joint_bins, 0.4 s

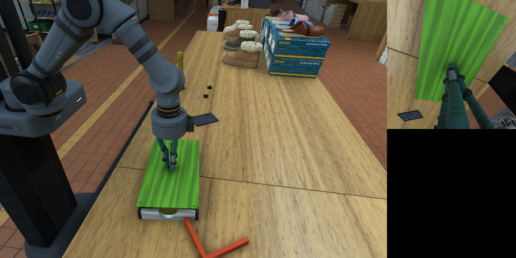R joints 33 -34 36 107 -12 43 12, 556 -83 74, 0 0 -100, -39 -92 0, 9. Torso joints 705. Base. Camera 698 -637 610, -11 82 -57, 99 14 2

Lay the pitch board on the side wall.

128 127 134 130 130 118 131 0 128 128 128 128
